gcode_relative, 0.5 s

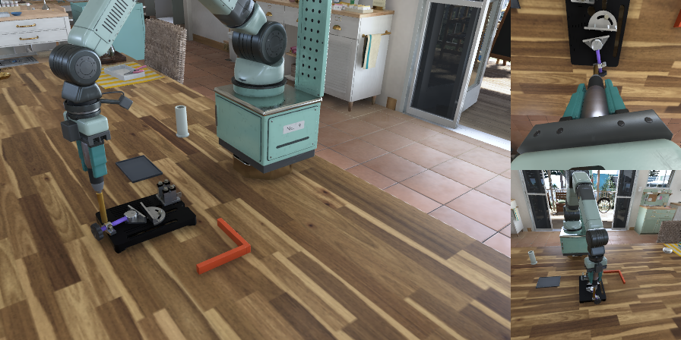R 525 85 188, 2 0 -100, -22 98 0, 34. Camera 705 935 613, -51 -71 -47, -81 58 1

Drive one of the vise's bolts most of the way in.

G91 G1 X0.0 Y0.0 Z0.0 A0.0 B0.0 C0.0 S0.0
